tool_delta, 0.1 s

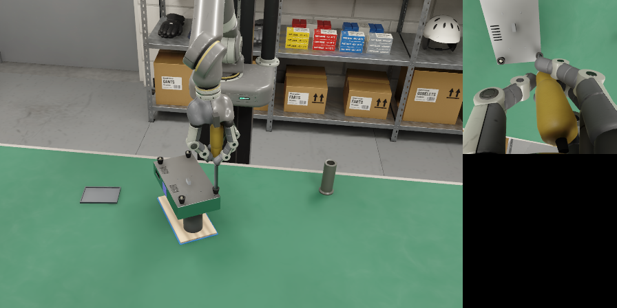R -24 747 1103, 8 100 5, 95 -9 29, 21, tips 0 -15 176, 30 1 172, 0 29 179, -30 1 173. Base. Camera 1031, 2 56 83, 100 -3 0

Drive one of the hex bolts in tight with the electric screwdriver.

R500500501500500500485t500519491i500501500m500465486r500501500 B500500500
